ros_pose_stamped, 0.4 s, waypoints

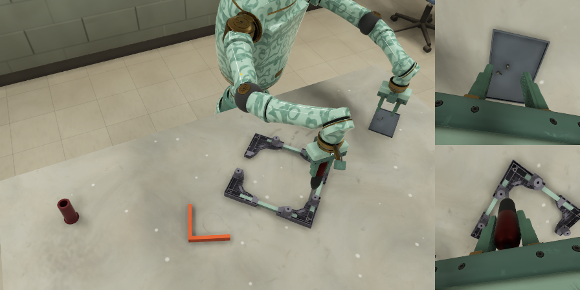R 589 -481 195, -1 0 -100, -51 -86 0, 32. L 621 83 47, 0 0 -100, 99 13 0, 46. Base. Camera 774 -1204 1086, -41 51 -75, 78 63 0
right_pose: {position: {x: 0.5887, y: -0.4807, z: 0.1953}, orientation: {x: -0.965, y: 0.262, z: 0.004, w: 0.000}}
right_gripper: {position: 0.0316}
left_pose: {position: {x: 0.6215, y: 0.0829, z: 0.0473}, orientation: {x: -0.658, y: -0.753, z: 0.001, w: 0.002}}
left_gripper: {position: 0.0463}
base: {forward: 0.0000, left: 0.0000, turn_left: 0.000}

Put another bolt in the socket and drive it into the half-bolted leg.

right_pose: {position: {x: 0.5881, y: -0.4804, z: 0.1903}, orientation: {x: -0.965, y: 0.262, z: 0.004, w: 0.000}}
right_gripper: {position: 0.0000}
left_pose: {position: {x: 0.6214, y: 0.0830, z: 0.0473}, orientation: {x: -0.658, y: -0.753, z: 0.001, w: 0.001}}
base: {forward: 0.0000, left: 0.0000, turn_left: 0.001}
